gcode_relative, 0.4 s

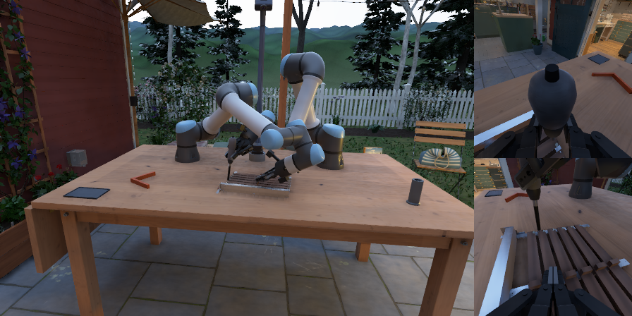R 441 33 47, -32 -78 -53, -93 37 1, 0. L 420 -100 147, 65 -55 -53, -60 -79 9, 29. Camera 1563 51 470, -95 -11 -28, -12 99 1

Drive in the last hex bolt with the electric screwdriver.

T1 G91 G1 X0.0 Y0.0 Z-1.0
T2 G91 G1 X14.0 Y12.4 Z0.9 A-4.9 B0.2 C0.1 S0.0
